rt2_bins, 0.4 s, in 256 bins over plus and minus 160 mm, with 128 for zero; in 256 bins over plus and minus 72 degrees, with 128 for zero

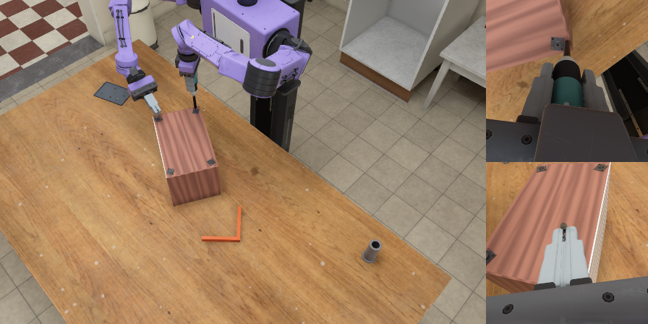R 458 -28 998, 10 91 -40, 99 -11 0, 2. L 320 10 1063, 1 0 -100, -80 -61 -1, 31. Base. Camera 929 951 2122, -39 -44 -81, -74 67 0

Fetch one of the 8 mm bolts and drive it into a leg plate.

0 128 128 128 128 128 128 255 128 128 139 128 128 128 255 128 128 128
